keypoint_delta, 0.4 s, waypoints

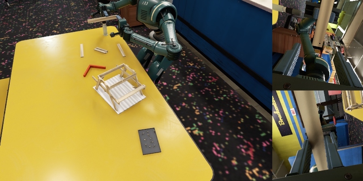R -209 548 1300, 36 0 -93, 0 100 0, 24. L -125 549 1238, -37 0 93, 0 -100 0, 60. Base. Camera 885, 0 70 71, 100 0 0

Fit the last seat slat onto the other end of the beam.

R500500500500524500500476500 L484500515499518499499482499 B500500500
